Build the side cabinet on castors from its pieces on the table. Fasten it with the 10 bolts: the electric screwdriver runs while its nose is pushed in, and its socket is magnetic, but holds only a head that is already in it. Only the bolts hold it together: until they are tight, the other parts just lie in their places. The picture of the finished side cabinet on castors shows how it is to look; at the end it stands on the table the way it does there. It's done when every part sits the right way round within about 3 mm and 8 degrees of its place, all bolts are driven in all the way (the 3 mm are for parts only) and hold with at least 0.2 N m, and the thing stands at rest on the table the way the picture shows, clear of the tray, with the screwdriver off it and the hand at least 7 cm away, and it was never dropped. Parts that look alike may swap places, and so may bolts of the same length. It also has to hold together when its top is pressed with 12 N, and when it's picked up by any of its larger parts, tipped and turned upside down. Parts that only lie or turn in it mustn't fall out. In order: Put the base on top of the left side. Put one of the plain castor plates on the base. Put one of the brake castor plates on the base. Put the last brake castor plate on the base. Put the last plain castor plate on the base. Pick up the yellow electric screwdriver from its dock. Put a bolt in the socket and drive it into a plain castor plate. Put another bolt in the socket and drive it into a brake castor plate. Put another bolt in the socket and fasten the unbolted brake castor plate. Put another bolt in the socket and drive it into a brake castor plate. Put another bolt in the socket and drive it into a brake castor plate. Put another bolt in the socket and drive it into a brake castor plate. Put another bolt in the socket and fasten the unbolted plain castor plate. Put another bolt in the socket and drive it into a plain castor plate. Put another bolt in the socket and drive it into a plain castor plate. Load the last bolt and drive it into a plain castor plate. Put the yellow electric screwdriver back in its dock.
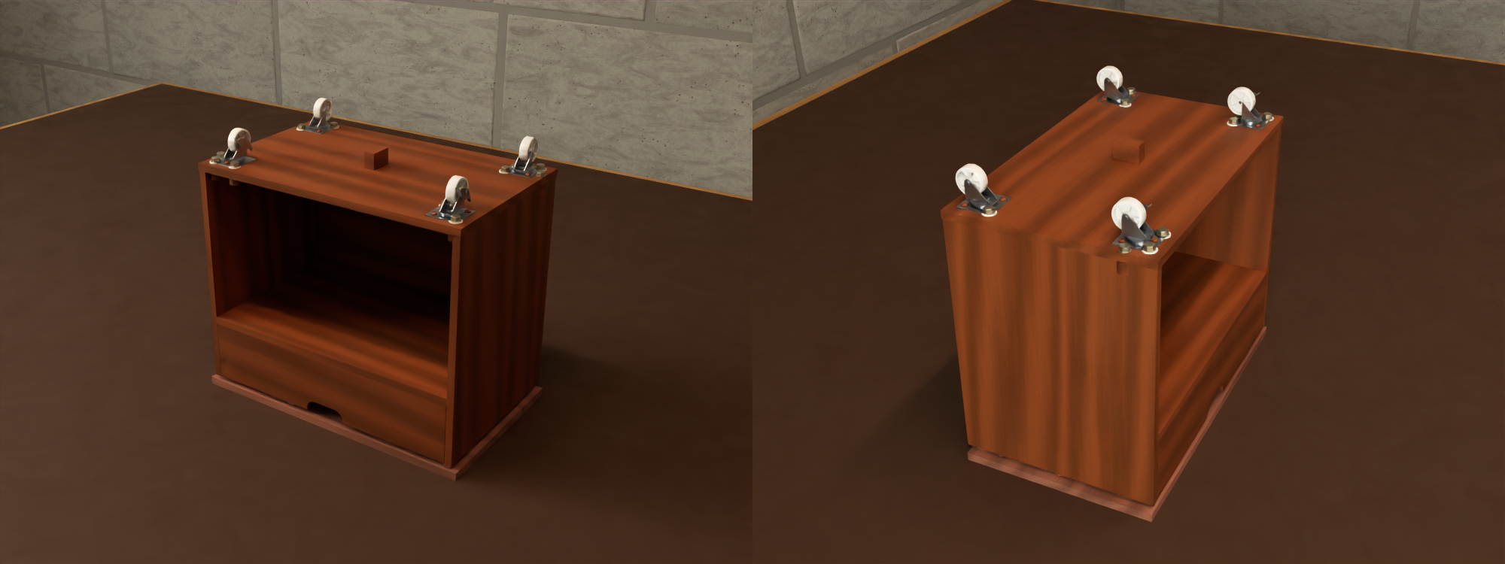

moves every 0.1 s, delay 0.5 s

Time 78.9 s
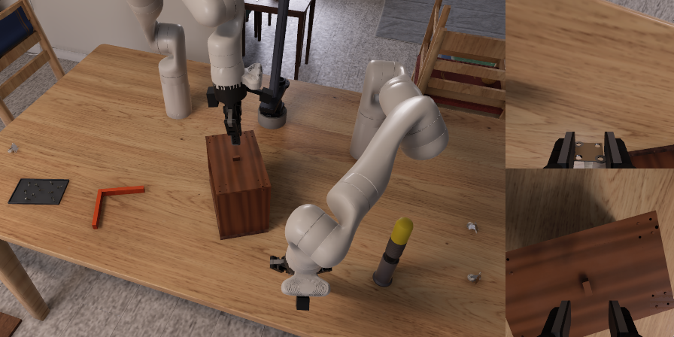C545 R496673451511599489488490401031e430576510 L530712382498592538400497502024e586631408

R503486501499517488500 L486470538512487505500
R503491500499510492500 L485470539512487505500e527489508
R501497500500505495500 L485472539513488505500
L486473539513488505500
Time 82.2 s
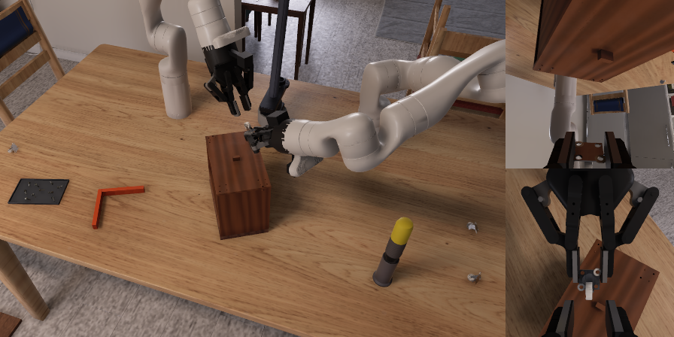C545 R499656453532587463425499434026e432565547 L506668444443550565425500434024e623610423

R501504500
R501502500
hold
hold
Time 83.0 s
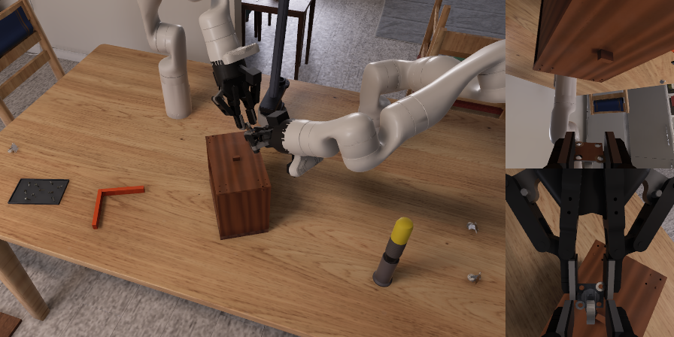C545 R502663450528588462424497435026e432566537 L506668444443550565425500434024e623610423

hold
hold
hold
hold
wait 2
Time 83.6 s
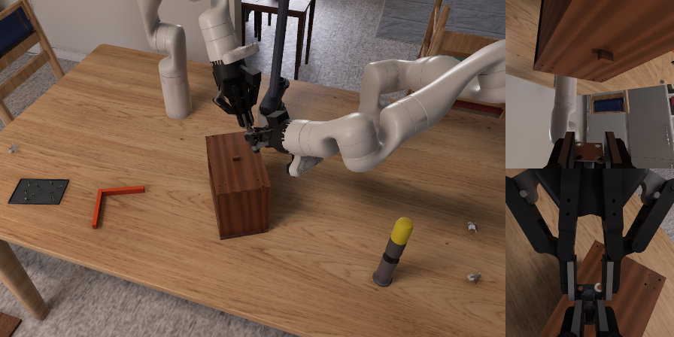C545 R502663450528588462424497435009e432566537 L506668444443550565425500434024e623610423

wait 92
L500500499500500500516
hold
hold
L500500500
hold
R499499499 L502498499
R499498500 L506495495
R498494502501501500500 L510491488
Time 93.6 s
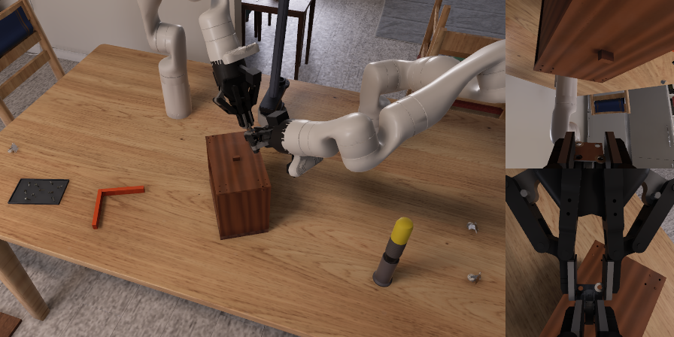C545 R502663450528588462424497435009e432566537 L506668444443551565425500434024e622610423

R497491504501502500500 L514488483501499499500
R496490504503506499500 L521485480502496494500
R498490502506511497500 L528484478503494488500
R501494497508516496500 L534484477505491483500
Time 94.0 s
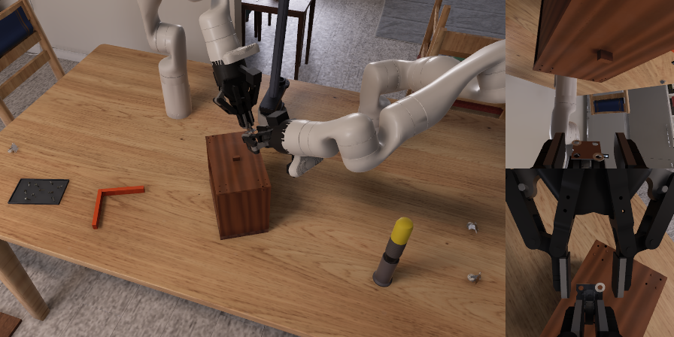C545 R502663450528588462424497435009e432566537 L507667444443550565425500434040e623610423

R503500494509518496500 L540487476506487478500
R505504491509519496500 L543491478507484476500
R507506490509519497500 L544494481506484475500
R506508490509520497500 L546499481506483475500
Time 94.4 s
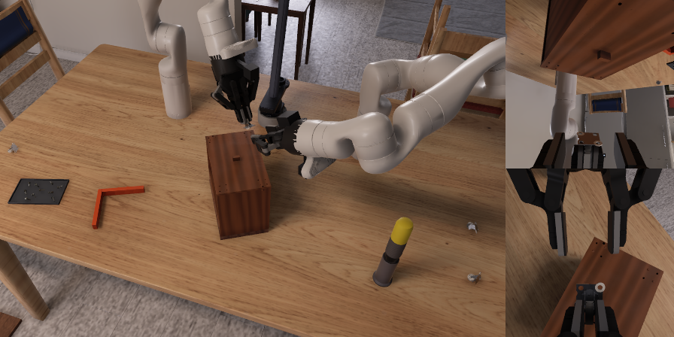C545 R501660451527589463421499439008e432566540 L513662437443552564427504432040e626608425

R506508490508521497500e507507475 L546500482505482476500
R506508490508521497500 L548505481504481477500
R506509490509522497500 L547507482504481477500
R506510490509523498500 L547510482503480477500
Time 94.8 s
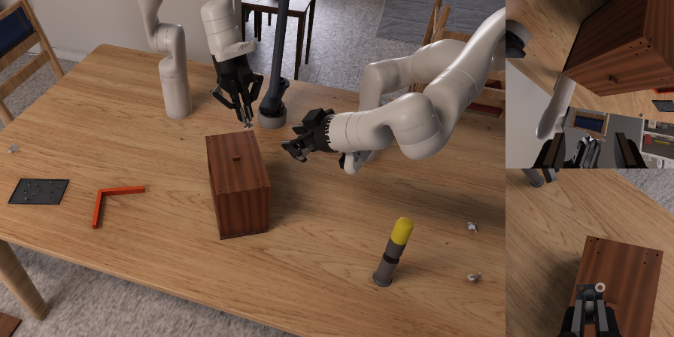C545 R502659449524592468408511461008e434567534 L530656428449562559445530422040e627597435

R507511490508523498500 L545511482502479478500
R506511490508524499500 L544513483501478479500
R505511489508525499500 L544516483501478480500
R506511490508525499500 L542518484500478481500e500494509
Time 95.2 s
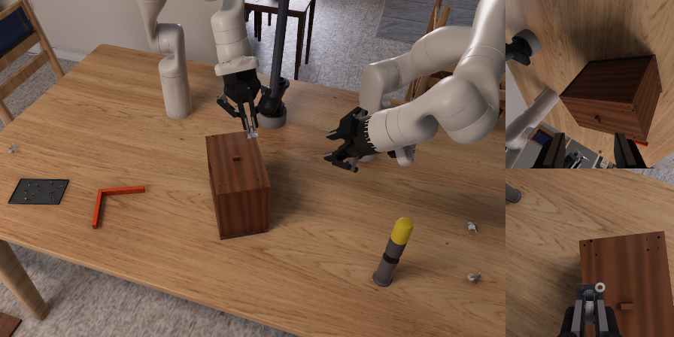C545 R505662445519595474402518493008e438570523 L550657420457574552482550415040e627589444

R506512490507526500500 L542521484499477481500
R506513491507526501500 L542523485498476482500
R506513491507526501500 L542524486497475483500
R505513490507527501500 L541526487497475483500
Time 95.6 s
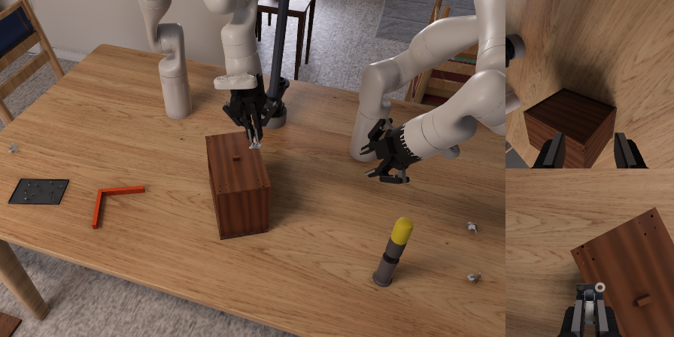C545 R507667441514597481407519530008e444574513 L570662413467584544526553419040e625584450

R506514491507527501500 L541527486496475484500
R505514492506526502500 L539529487495475485500
R504515492505525503500 L537530487494475485500
R503516494504520503500 L536531487493475486500
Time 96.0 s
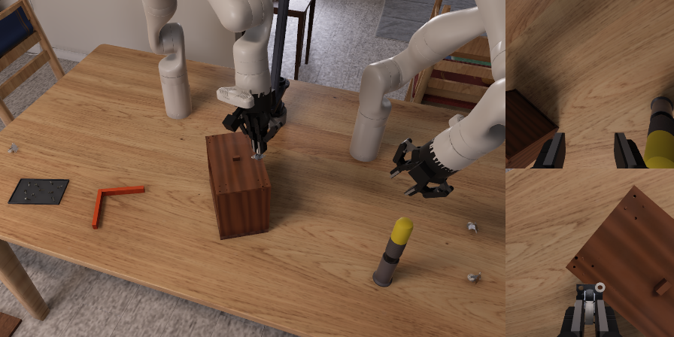C545 R510671437509599487423515562008e453579505 L586669407477590536561542433040e625582454

R502517496503514502500 L536532486492474487500
R502513498501508501500 L536533486492474488500e500501498
R500509499500503500500 L533534487491475490500
L531534489491476491500
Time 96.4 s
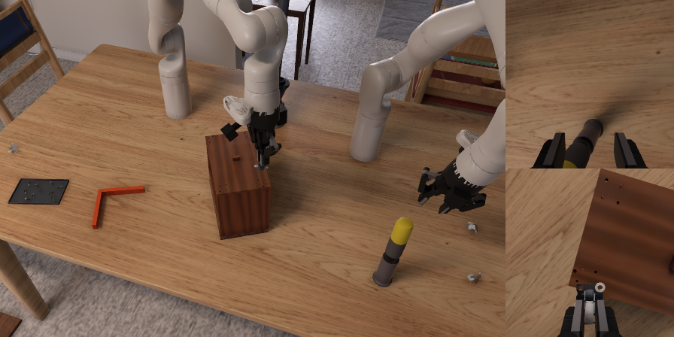C545 R512678433503600496458505591008e462587497 L607682401489596524592520466040e624580456

R499501500 L528533491491476491500
L525532491490477492500
R500500500 L523532492490479493500
L519531493490480494500
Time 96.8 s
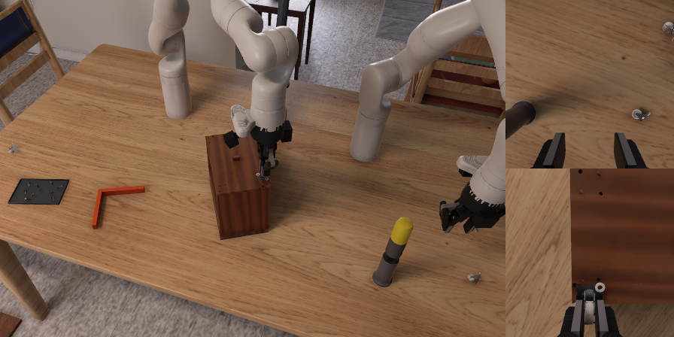C545 R513684431499600500480500598008e467592493 L622696395500599513600499503040e623581455

L515529494490482495500
L511521495492486496500
L506515497495491497500
L502508498
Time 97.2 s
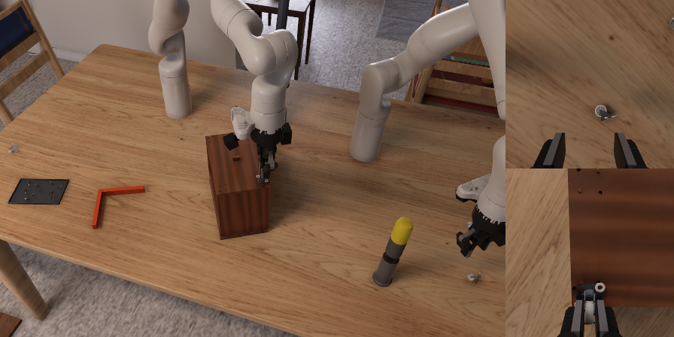C545 R513685431499600500480500598008e467592492 L634709392509599504593490536040e622583451

hold
hold
hold
L499500500500500500500
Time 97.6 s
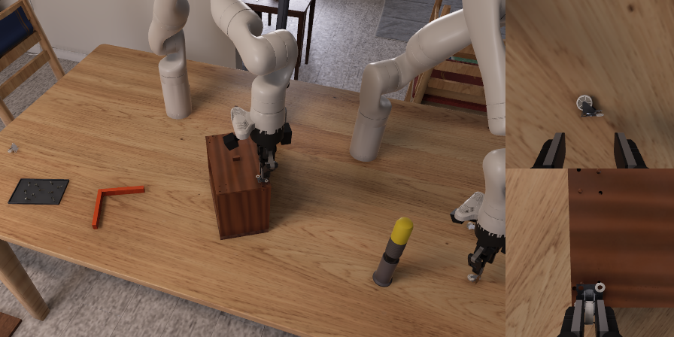C545 R513685431499600500480500598008e467592493 L643721389518598495577489562040e619585446

hold
hold
hold
hold
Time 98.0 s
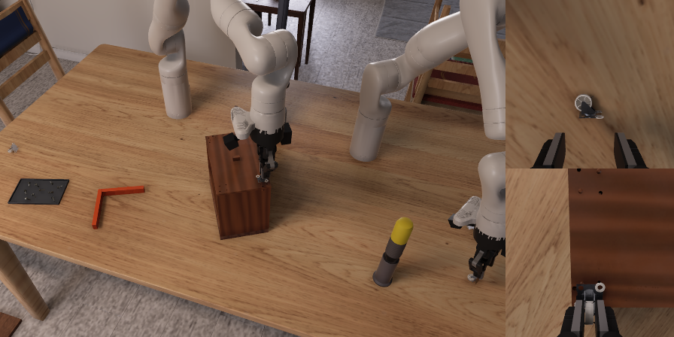C545 R513685431499600500480500598008e467592493 L644724388520598493574490567040e617586444

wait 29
R500501500 L501502500
R501502500500499501500 L502506500
R501504501500499502500 L503512500500500501500
R502506501500498502500 L505517499
R501507501500498502500 L505518498500500501500
R501506501500499502500 L504515498
R501504501 L503512499
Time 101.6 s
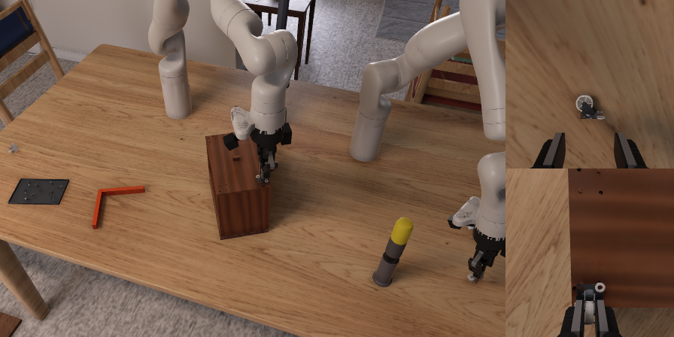C545 R513686431499600500480500598008e467592493 L644725388520598493574490567040e617586444

R500502500 L502509499
R500502500 L501505500
L501502500
hold
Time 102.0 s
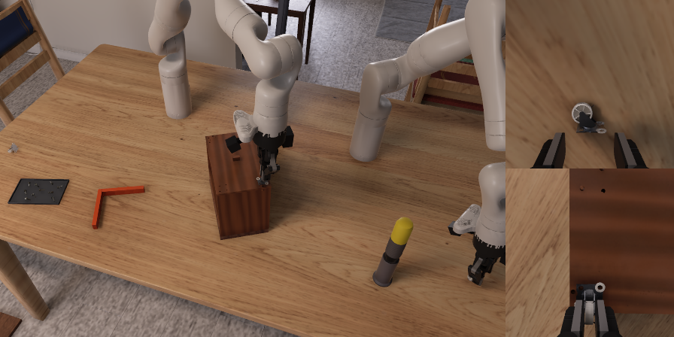C545 R514688431496600500478499597008e469593492 L646732388518598493574491567040e620590440

R500502500
L500500500500500500478
hold
hold
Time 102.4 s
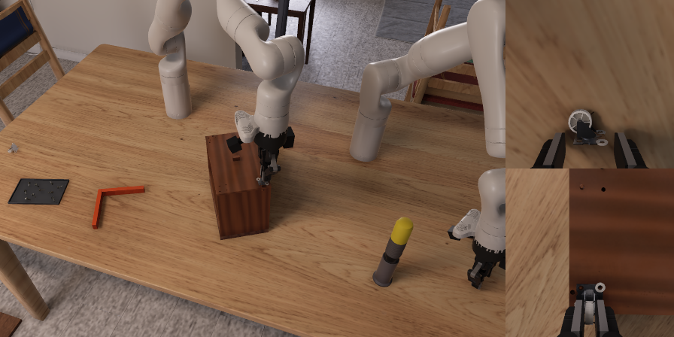C545 R514688431495600500478499597008e470593492 L647735388518598493574491567040e621592438

hold
hold
hold
L500500500500500500490
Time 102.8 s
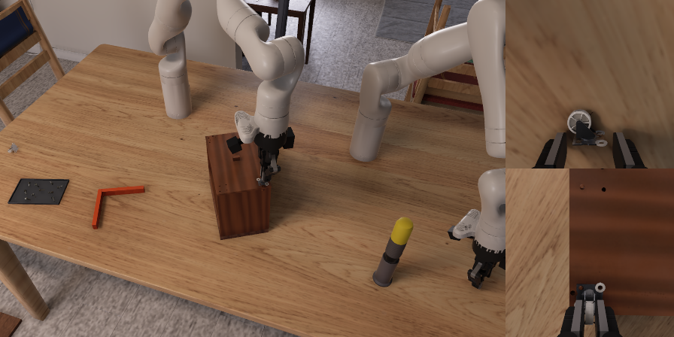C545 R514689431495600500478499597009e470593492 L647735388519598493574491567038e621593438

hold
hold
hold
hold
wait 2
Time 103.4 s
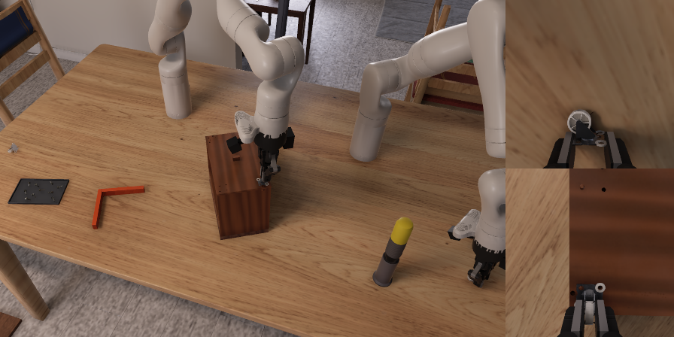C545 R514689431495600500478499597008e470593492 L647735388518598493574491567024e621593438

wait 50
R500501500500500500514
hold
hold
hold
hold
hold
R500498500 L500499500
R500495500 L500496500
R500490500 L499490500
